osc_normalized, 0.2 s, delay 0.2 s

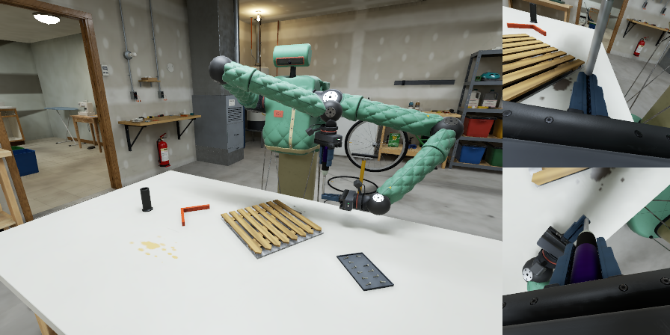R 529 339 246, 0 0 -100, -56 -83 0, 30. L 527 348 92, -2 -100 -6, -100 2 0, 2. Base. Camera 1536 539 539, -83 -46 -31, -48 88 0

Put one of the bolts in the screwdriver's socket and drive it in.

[0.000, 0.000, 0.000, 0.000, 0.000, 0.000, 0.65, 0.000, 0.000, 0.000, 0.000, 0.000, 0.000, 0.93, 0.000, 0.000, 0.000]
